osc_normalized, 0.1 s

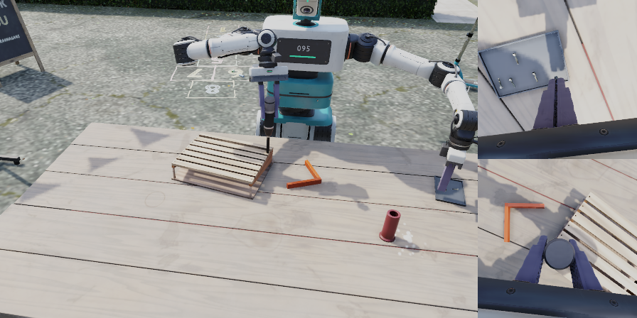R 407 -99 236, 34 10 -94, 27 -96 -1, 36. L 482 514 47, 1 -2 -100, 95 -31 2, 2. Base. Camera 1634 -20 875, -82 -13 -56, -15 99 0

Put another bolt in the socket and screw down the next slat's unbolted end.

[0.000, 0.000, 0.000, 0.000, 0.000, 0.000, 0.68, -0.004, -0.099, 0.027, -0.071, -0.050, -0.165, 1.00, 0.000, 0.000, 0.000]
